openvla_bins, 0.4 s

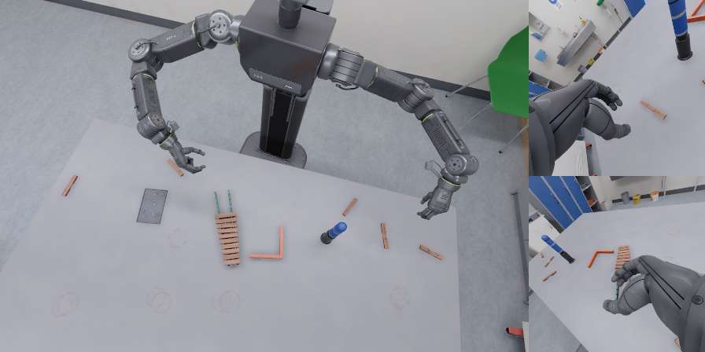R -224 -56 990, 77 7 64, -1 100 -10, 33, tips 13 16 105, 20 62 105, 5 62 105, -8 34 56, -18 33 50. L 567 115 990, -5 40 92, 33 -86 39, 34, tips 12 -16 104, 20 -63 106, 6 -63 105, -8 -34 55, -18 -33 50. Base. Camera 1137, 5 -40 -92

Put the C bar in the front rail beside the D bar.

129 128 128 128 128 128 106 128 128 128 128 128 128 128 128 128 128 128 128 128 128 128 129 129 129 128 128 128 107 128 128 128 128 128 128 128 128 128 128 128 128 128 128 128 102 214 107
